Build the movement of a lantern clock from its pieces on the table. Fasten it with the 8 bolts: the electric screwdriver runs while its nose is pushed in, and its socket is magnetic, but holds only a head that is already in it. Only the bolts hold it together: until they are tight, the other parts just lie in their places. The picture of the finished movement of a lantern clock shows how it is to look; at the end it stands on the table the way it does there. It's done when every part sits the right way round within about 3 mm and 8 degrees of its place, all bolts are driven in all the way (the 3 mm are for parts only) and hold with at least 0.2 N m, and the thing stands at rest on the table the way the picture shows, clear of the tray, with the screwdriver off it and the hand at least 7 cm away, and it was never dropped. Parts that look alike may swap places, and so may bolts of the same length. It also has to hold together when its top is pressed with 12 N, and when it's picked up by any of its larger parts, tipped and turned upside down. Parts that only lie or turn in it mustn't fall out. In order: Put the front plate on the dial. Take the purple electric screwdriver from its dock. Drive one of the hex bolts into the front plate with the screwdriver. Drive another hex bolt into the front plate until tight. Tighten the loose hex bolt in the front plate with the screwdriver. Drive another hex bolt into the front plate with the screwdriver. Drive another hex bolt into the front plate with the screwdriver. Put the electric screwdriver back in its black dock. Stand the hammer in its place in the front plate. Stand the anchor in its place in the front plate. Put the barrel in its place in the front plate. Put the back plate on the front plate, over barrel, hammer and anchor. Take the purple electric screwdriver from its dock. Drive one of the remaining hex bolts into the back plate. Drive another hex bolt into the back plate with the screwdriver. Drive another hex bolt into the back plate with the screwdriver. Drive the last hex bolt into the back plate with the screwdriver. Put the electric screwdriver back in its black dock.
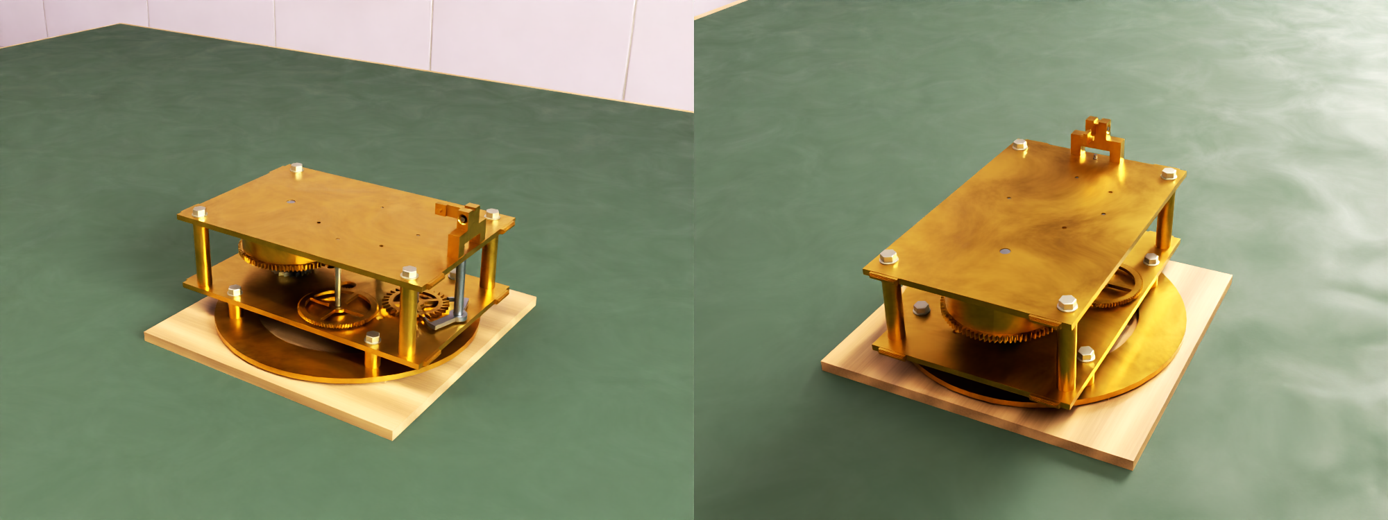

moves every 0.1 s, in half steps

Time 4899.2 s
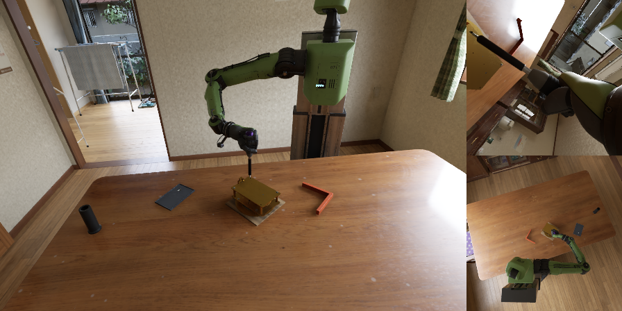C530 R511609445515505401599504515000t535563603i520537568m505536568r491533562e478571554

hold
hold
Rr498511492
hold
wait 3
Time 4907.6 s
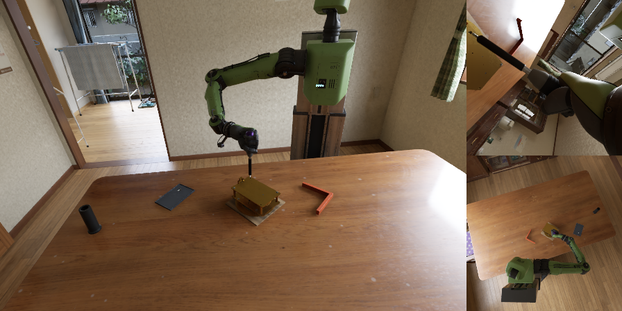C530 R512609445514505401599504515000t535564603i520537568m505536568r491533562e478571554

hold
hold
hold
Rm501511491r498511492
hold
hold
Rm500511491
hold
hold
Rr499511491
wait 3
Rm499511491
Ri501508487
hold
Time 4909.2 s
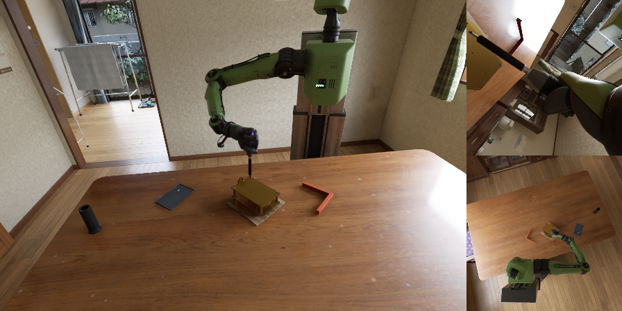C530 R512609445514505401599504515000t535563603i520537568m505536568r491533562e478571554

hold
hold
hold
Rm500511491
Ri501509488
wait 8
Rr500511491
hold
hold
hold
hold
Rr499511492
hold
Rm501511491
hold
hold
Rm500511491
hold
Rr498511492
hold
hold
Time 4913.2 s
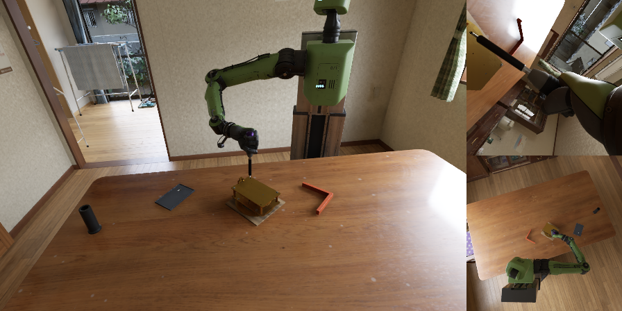C530 R512610445515505401599504515000t535563603i520537568m505536568r490533562e478571554

R500512498
R500510500
Ri501509489
R502500500500500500500
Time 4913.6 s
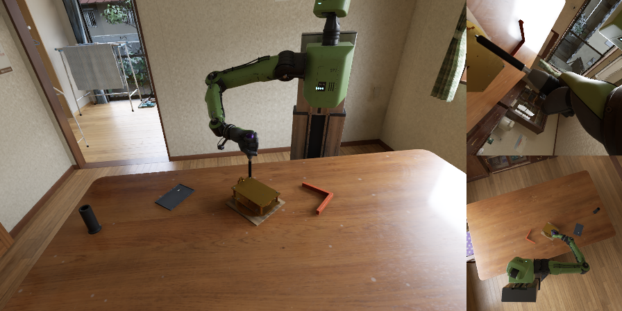C530 R512612445515504401599504515000t535564603i520537568m505536568r490533562e478574554

Rr500511491
hold
hold
hold
hold
Rm501511491
Rr499511491
hold
Rm500511491
hold
Rr498511491
hold
hold
hold
Rm499511491
hold
hold
hold
hold
Ri502509488
Rm500511491
Rr499511491
hold
Ri501509488
hold
hold
hold
hold
hold
Rr500511491
hold
hold
hold
hold
hold
Rr499511491
hold
hold
hold
Rr498511491
hold
Ri501509488
hold
Rm501511491
hold
hold
Rm500511491
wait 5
Rr499511492
Rm499511491
hold
hold
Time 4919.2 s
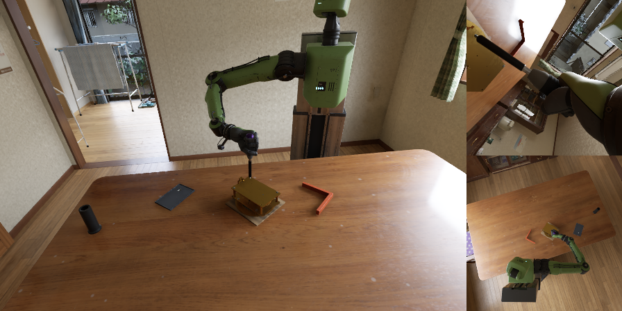C530 R512612445515504401599504515000t535564603i520537568m505536568r491533562e478574554

hold
hold
hold
Rm500511491
Rr500511491
hold
hold
hold
hold
Rr499511491
hold
hold
hold
hold
Rr498511491
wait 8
Rr499511491
hold
Rm501511491
hold
hold
hold
hold
hold
Rm499511490
hold
hold
hold
Rm500511491
Rr500511491
hold
hold
hold
hold
Rr499511491
hold
hold
hold
Rr498511491
hold
hold
hold
hold
hold
hold
R500500500
R500502498500502500500
R500502498500502498500r499511491
R500500498500502498500
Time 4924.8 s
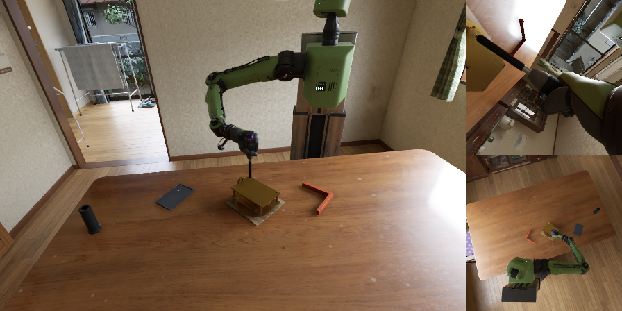C530 R511612445514504401599504514000t535563603i520537568m505536568r490533562e478575555

R500502498500502500500
R500502498500504500500
hold
R500504500
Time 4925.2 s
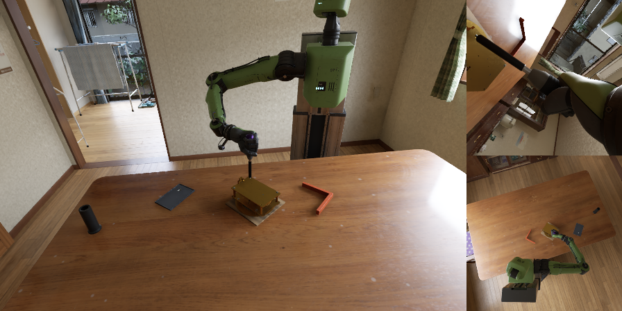C530 R511612445512505401599503512000t535563603i520537568m505536568r490533562e478575555

R500504500498502500500
R500504500
R498504500498502499500
R498504499
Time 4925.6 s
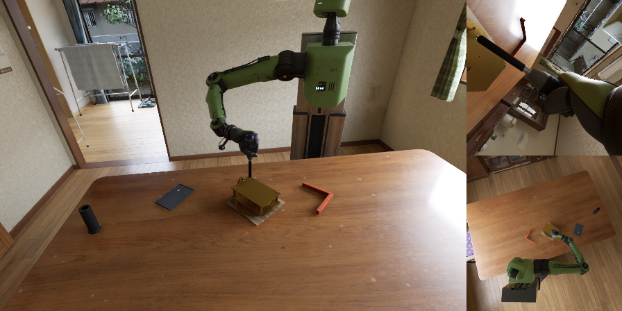C530 R511613445511505401599504511000t535563603i520537568m505536568r490533562e478575555

R498504499498502499500r500511491
R498504500
hold
R499504502498502499500
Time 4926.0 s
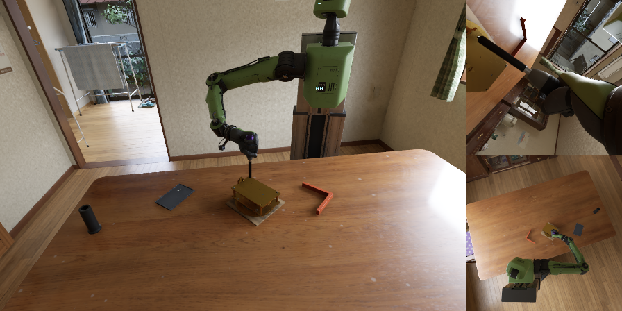C530 R511613445511505401599504511000t535563603i520537568m505536568r491533562e478575555

hold
R498504500
hold
R498504500498502499500r499511491
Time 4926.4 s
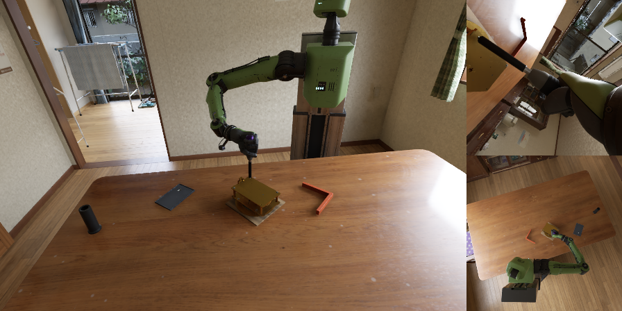C530 R511613445510505401599504511000t535563603i520537568m505536568r491533562e478575555

R498504500
hold
R498504500
R498504500498502499500
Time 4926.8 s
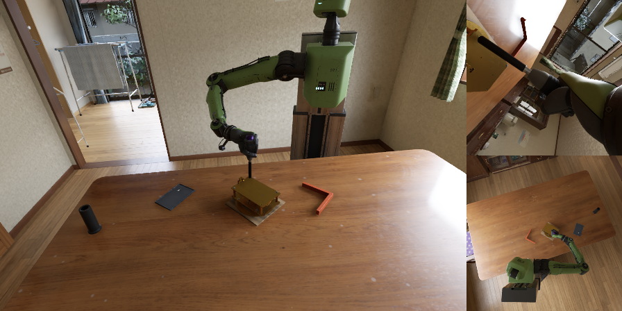C530 R511613445510505401599503510000t535563603i520537568m505536568r491533562e478576555

hold
hold
R498504500
hold
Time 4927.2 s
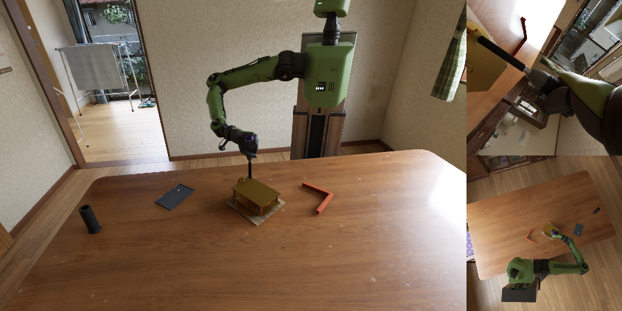C530 R511613445510505401599503510000t535563603i520537568m505536568r491533562e478576555

R498504500498502500500
hold
R498504500498502499500
Rr498511491
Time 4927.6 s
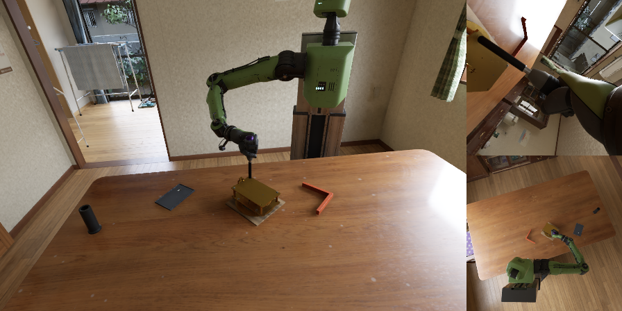C530 R510614445509505401600503509000t535563603i520537568m505536568r491533562e479576556

R498504500
R500504500496502501500
Rm501511491
R498504499498504499500
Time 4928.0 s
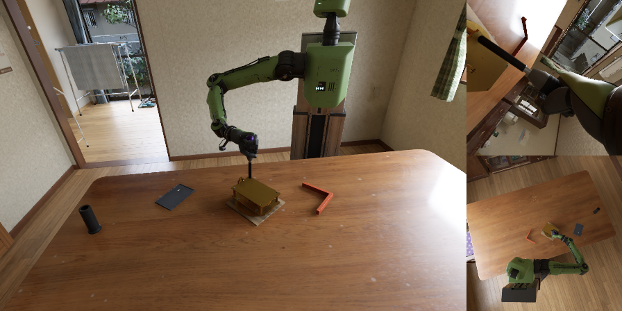C530 R511614445509505400600504509000t535564603i520537568m505536568r490533562e479576556

R498504499
R498506500r499511491
hold
Rm500511491r500511491
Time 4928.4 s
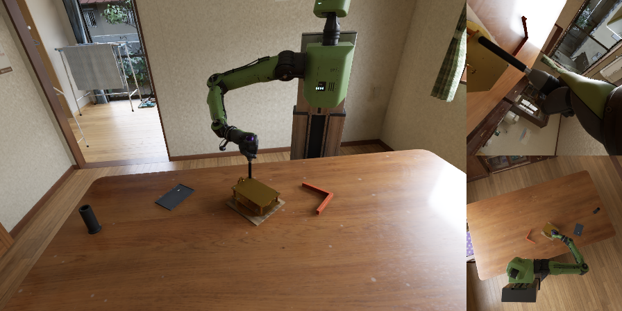C530 R510614445508505400600503508000t535564603i520537568m506536568r490533562e479577556

hold
hold
R498506500498502499500
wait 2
R498506500496502499500
hold
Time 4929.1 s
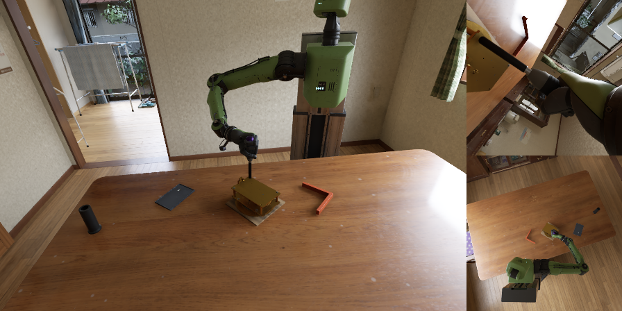C530 R510614445507505400600504507000t535564603i520537568m506536568r491533562e479577556

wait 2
Rm499511491
Rr499510490
hold
R498506500496502499500m500511491
hold
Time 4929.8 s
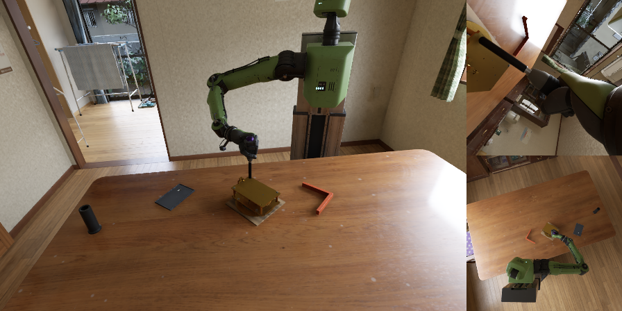C530 R510614445507506400600504507000t535563603i520537568m505536568r491533562e479577556

hold
hold
hold
R497506503
hold
hold
hold
Rm501511491
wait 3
Rr499511491
hold
Rm500511491
R499504502496500499500
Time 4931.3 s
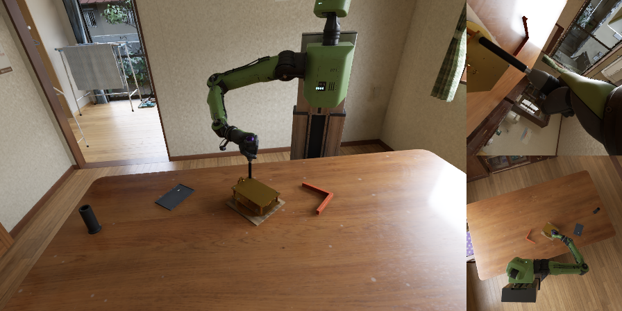C530 R510614445507506400600504507000t535563603i520537568m506536568r491533562e479577556

R499500502496498499500
R499496502495496497500
R500492502495494497500
R501492504496494499500
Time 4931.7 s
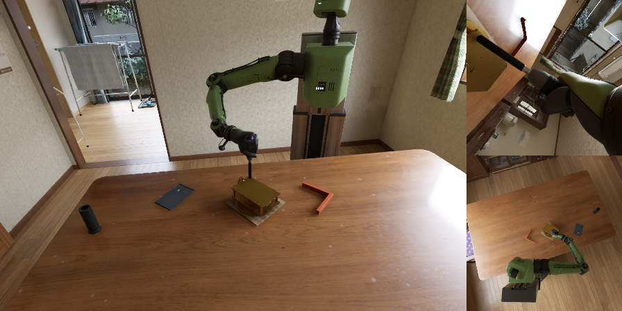C530 R511613445511505401599503511000t535564603i520537568m506536568r491533562e478576555

R502490501498494499500
R504486501498492500500
R508474500498488500500
R508464500500484500500
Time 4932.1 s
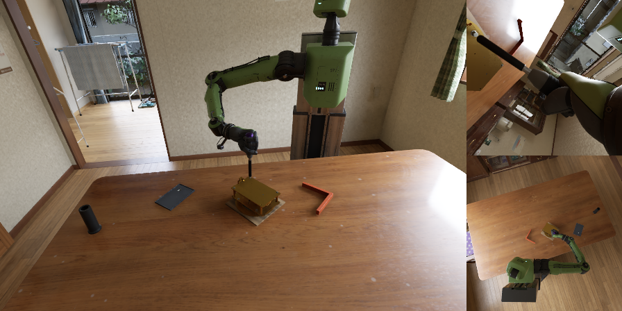C530 R512609445518503402598503518000t535563603i520537568m506536568r491533562e477573554

R508466500500484500500i501509489
R506474500500488500500
R504484501500492500500m499511491
hold
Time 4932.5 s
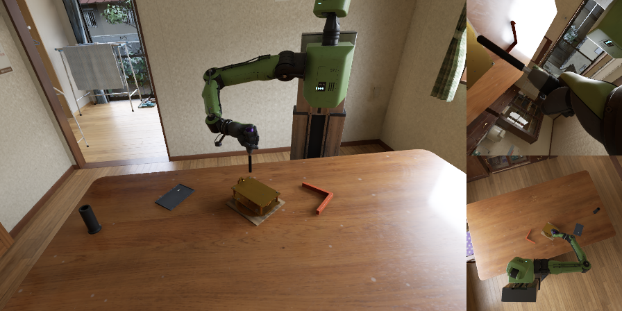C530 R513605445525503403597503526000t535564603i520537568m505536568r491533562e476569551

hold
hold
hold
hold
Rm500511491
hold
R500500500502500500500
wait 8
Rr499511492
hold
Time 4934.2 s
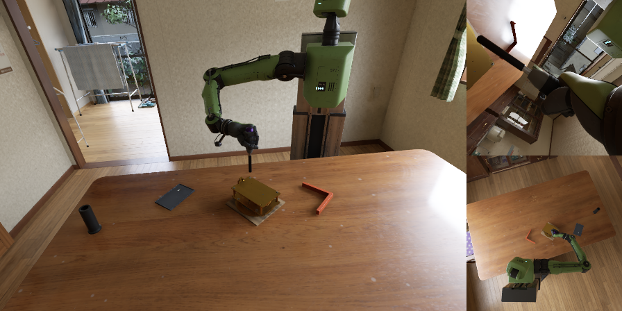C530 R513605445525503403597503526000t535564603i520537568m505536568r491533562e476569551

hold
Ri502509488
hold
hold
Rm501511491
Ri501509488
Rr499511491
Rm500511491
hold
hold
hold
hold
Rm499511491
hold
hold
hold
hold
hold
Ri501509488
hold
hold
Rm500511491
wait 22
Ri500508487
hold
hold
hold
hold
Ri501509488
hold
Rr499510490
hold
